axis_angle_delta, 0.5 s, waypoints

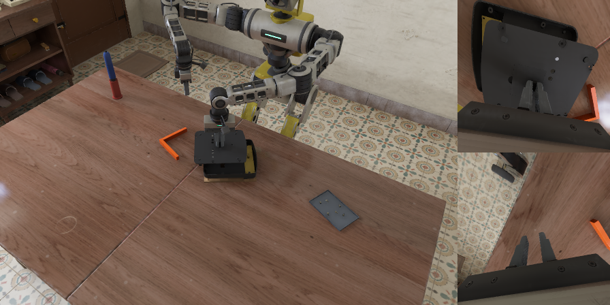R 352 -289 856, -1 0 -100, 74 68 0, 23. L 550 21 845, 0 1 -100, 57 -82 -1, 7. Base. Camera 1359 561 1748, -61 -37 -70, -53 85 1

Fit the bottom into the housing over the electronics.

right position: 0.0 0.0 0.0; rotation: -0.05 0.06 1.00 0.6
left position: -0.1 2.9 0.0; rotation: 0.02 -0.04 -1.00 0.5; gripper: 0.0
base: 0.0 0.0 0.0
